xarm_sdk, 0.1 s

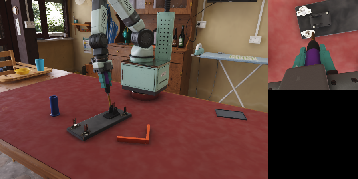R 350 -45 923, 1 21 -98, 99 -15 -2, 30. Camera 1125 572 1240, -82 -47 -33, -51 86 2
arm.set_servo_cartesian([349.8, -45.2, 922.6, -178.7, -12.1, 80.9])
arm.set_gripper_position(270)

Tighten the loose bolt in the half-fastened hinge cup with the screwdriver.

arm.set_servo_cartesian([349.8, -45.3, 919.6, -178.7, -12.0, 80.9])
arm.set_gripper_position(4)
